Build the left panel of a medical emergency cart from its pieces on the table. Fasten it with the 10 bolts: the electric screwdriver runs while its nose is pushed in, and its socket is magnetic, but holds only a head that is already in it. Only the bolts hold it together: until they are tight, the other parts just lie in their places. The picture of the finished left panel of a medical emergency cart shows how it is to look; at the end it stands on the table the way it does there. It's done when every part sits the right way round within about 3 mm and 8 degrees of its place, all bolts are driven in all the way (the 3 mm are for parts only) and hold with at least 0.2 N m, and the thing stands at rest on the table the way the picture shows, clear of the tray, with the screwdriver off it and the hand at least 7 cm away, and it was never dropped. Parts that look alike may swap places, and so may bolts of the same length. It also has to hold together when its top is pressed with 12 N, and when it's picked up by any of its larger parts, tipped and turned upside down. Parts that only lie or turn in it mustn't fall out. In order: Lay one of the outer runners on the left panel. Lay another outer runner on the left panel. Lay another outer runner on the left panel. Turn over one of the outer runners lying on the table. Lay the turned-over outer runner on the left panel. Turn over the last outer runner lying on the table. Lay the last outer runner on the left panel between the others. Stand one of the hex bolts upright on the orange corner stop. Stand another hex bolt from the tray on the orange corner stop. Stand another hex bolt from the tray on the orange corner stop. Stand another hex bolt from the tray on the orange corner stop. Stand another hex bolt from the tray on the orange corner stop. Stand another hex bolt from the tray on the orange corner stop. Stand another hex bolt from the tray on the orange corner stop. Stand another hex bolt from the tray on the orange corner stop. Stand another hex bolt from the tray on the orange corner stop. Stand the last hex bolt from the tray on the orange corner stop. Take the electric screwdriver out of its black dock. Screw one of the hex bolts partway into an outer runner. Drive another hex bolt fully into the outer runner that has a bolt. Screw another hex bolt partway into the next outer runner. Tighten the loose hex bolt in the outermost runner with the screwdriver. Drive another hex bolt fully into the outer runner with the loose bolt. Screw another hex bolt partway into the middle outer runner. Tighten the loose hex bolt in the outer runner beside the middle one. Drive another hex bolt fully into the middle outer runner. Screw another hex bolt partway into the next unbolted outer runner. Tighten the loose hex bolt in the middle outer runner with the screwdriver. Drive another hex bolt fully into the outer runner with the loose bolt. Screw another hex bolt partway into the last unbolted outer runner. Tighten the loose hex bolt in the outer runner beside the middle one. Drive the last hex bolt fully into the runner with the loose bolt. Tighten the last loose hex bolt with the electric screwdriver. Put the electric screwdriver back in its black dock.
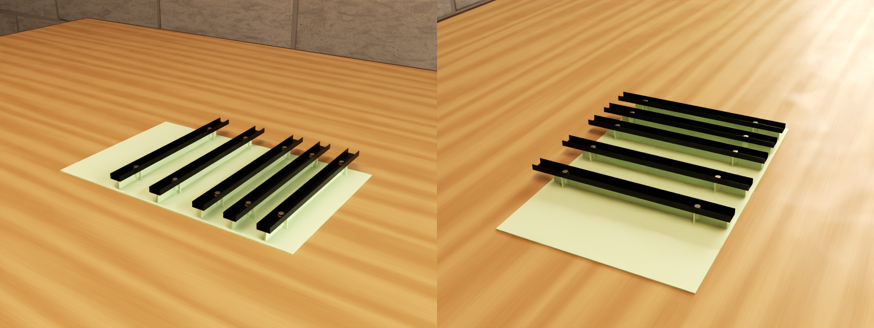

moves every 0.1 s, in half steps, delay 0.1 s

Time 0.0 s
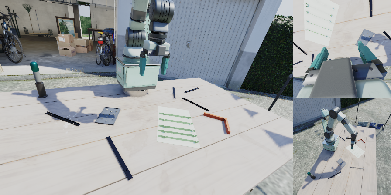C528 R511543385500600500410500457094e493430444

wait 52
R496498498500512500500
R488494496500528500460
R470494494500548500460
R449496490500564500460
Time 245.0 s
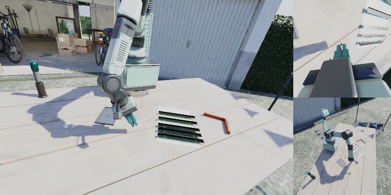C528 R502598365549586514583449525006e488477394

R598496478485464472500
R602494479484466470500
R603494482483470471500
R603494487482472473500
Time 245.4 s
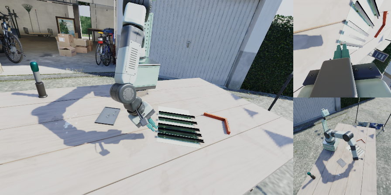C528 R521597360561577518563439548006e489481392

R605494492480472472500
R606494497481472470500
R605494501480474472500
R605496505479476471500
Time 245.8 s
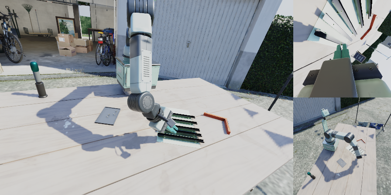C528 R547596359572565523534438570006e493490389

R599498507479478471500
R597498511479480471500
R604498516477478470500
R604496516474480471500
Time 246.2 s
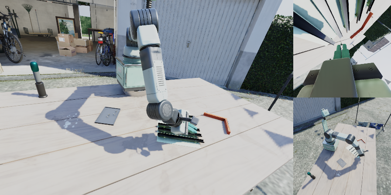C528 R567595361580554526511445583006e496496388

R604496521474482471500
R597498526475484470500
R595500534473484469500
R596500537473486469500
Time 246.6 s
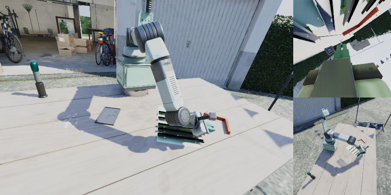C528 R590595366587540528487463592006e503507388

R598502540471488468500
R589504540471488468500
R580506538472490470500
R565506530479494476500
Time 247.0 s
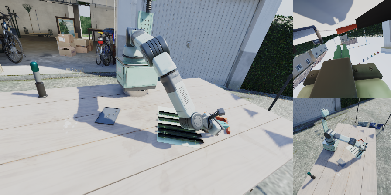C528 R612596375592524530471492595006e512523390

R554506527486496484500
R538510517
R526514511
R513516506
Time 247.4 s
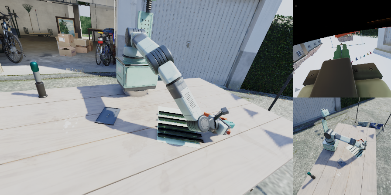C528 R622598380593519531469500595006e518529393

R505512503
R502510501
hold
hold
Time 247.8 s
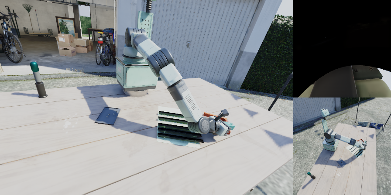C528 R622600380593519531469500595006e518531394

hold
hold
R500502500
hold
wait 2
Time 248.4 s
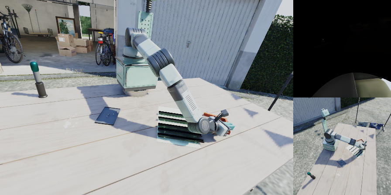C528 R622600380593519531469500595006e519532394

hold
hold
hold
R498500499
R496500496
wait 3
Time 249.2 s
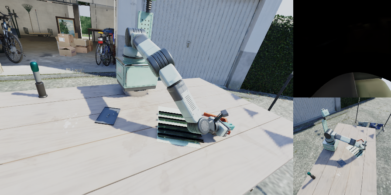C528 R622600380593519531469500595006e518532394

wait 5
R500500500500500500514
R500500500500500500505
hold
hold
hold
hold
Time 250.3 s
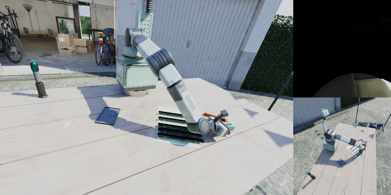C528 R622600380593519531469500595011e518532394

hold
hold
hold
hold
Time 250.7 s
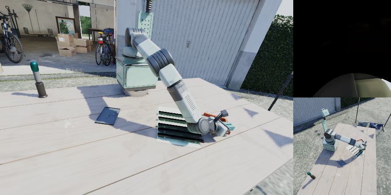C528 R622600380593519531469500595011e518532394

hold
hold
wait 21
R500498500
R492484498
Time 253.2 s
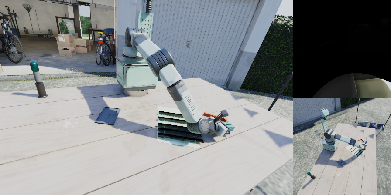C528 R622600380593519531469500595011e518532394

R483466494
R464450487496506503500
R442440482494512508500
R421444479493514510500
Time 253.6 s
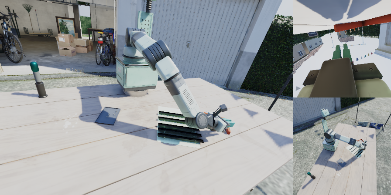C528 R616592378594521527472501596011e513524390

R410456479493512510500
R402470482495512511500
R394478485495512511489
R394484489495510511500
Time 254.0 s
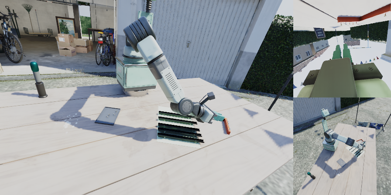C528 R595583374594530516482504598011e494506386

R396488493497510510500
R394488496497510510500
R399488501496510512500
R398490503496510512500
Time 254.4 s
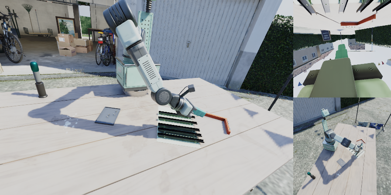C528 R572580373592538507490506599000e475494388

R402494504496508512500
R396498506498510513500
R401498511498510513500
R403498512498510513500
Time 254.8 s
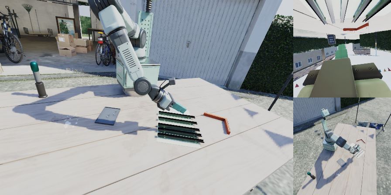C528 R547578375588547498498508600000e457481396

R406500513500512513500
R401500520501512516500
R397500527501512516500
R398500529500512518500
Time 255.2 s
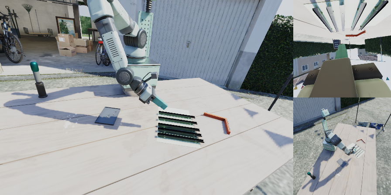C528 R528578378582556491506508599000e449474402

R402504527500512518500
R403508532502514519500
R402514538504516520500e466470546
R406518540504516522500
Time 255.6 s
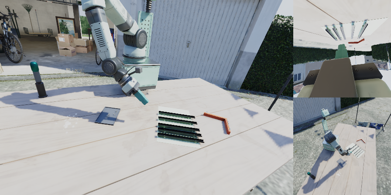C528 R503580387571568482517509598000e439464415

R408522541506516523500
R411528543510518525500
R415534540513522529500
R424546536516524530500
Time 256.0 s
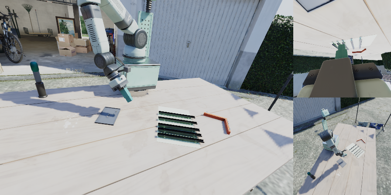C528 R483586396554581478529507595000e435459423

R436556530519524530500
R455562522518520522500
R473562513516516517500
R484554505510510512500
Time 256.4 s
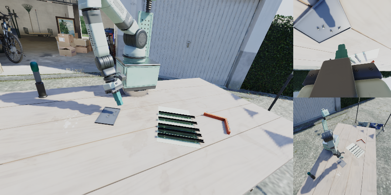C528 R473599401536592483543500590000e440464414

R490540502
R496526500
R501518498
R501510498
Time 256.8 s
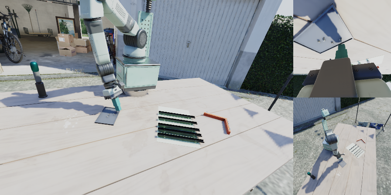C528 R472606401534593483545500590000e443470408

R498506499
hold
hold
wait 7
R500504500
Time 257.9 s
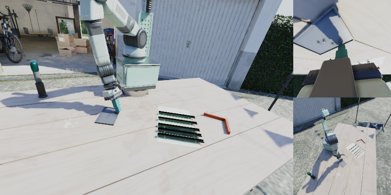C528 R471606401534593483544500590000e443471407

R503508499e513508488
R503508499
Re513504491
R500502500
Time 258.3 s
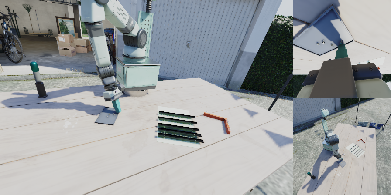C528 R472608401534593483544500590000e446472405

hold
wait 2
R497500501
R491500504
R485502508
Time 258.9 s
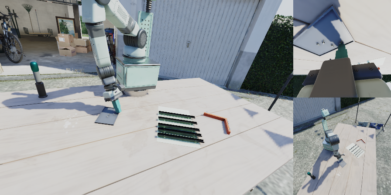C528 R472608401534593483544500590000e446472405

R485502508
R486500506
R488500505
R491500504
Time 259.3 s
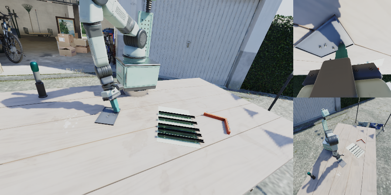C528 R468608403534593483545500590000e443472407

hold
hold
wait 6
R503492499
R508476497
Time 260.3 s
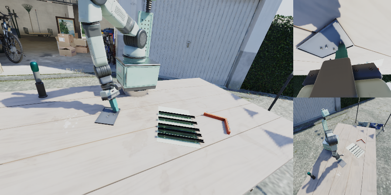C528 R468608403534593483544500590000e443472407

R510454494500494504500
R509434487498482513500e527426540
R503434481498474517540
R494454481502474514540e493454546
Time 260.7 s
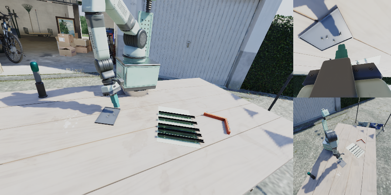C528 R469596401529595485536504593000e447458415

R485470477500476513540
R481474475499476515540e547470504
R483474476501474516540
R472478475502466519540
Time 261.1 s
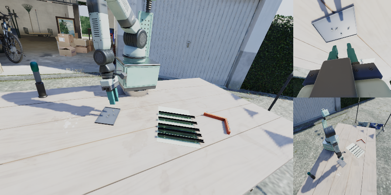C528 R466589396520597490517507598045e457451417

R462482470504458522538
R464490473505460521500
R471498481504466518500
R481504488504474513500
